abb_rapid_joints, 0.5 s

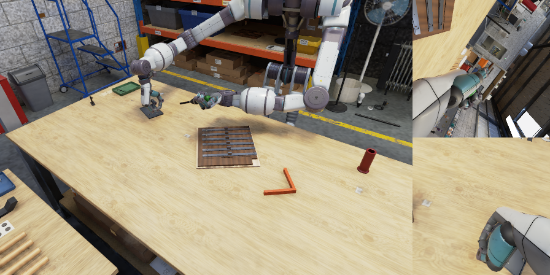R joints 27 58 -10 84 69 -87 21, 541 -570 65, -53 37 -77, 76 -19 -62, 0, tips 24 50 133, 28 65 135, 9 54 84. L joints 55 7 -85 89 -77 -67 -99, 633 -256 294, 43 -37 82, -89 -3 45, 0, tips 85 -116 98, 32 -56 97, 7 -50 89. Torso joints 524. Base. Camera 1591 313 844, -70 -39 -60, -47 88 -3
T_ROB_R: MoveAbsJ [27.0,58.0,-9.7,83.6,68.8,-87.2,21.1], vmax, fine, tool0;
T_ROB_R: g_MoveTo 0.0;
T_ROB_R: Set_thumb [23.9,49.6,132.8];
T_ROB_R: Set_index [27.8,65.2,134.6];
T_ROB_R: Set_middle [8.9,54.4,83.8];
T_ROB_L: MoveAbsJ [55.4,7.0,-85.1,89.5,-76.7,-67.1,-98.7], vmax, fine, tool0;
T_ROB_L: g_MoveTo 0.0;
T_ROB_L: Set_thumb [85.0,-116.5,98.1];
T_ROB_L: Set_index [31.6,-56.0,96.6];
T_ROB_L: Set_middle [6.8,-49.8,88.6];
Set_torso [524.3];
Set_base [0.0,0.0,0.0];

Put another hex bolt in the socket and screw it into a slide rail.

T_ROB_R: MoveAbsJ [32.7,56.2,-13.7,79.5,70.5,-93.1,15.2], vmax, fine, tool0;
T_ROB_R: Set_thumb [24.9,51.0,132.4];
T_ROB_R: Set_index [27.7,64.1,134.2];
T_ROB_R: Set_middle [8.9,54.4,83.7];
T_ROB_L: MoveAbsJ [55.4,7.0,-85.0,89.7,-76.5,-67.0,-98.9], vmax, fine, tool0;
T_ROB_L: Set_thumb [83.1,-117.4,98.3];
T_ROB_L: Set_index [31.8,-56.0,92.8];
T_ROB_L: Set_middle [6.9,-51.5,84.6];
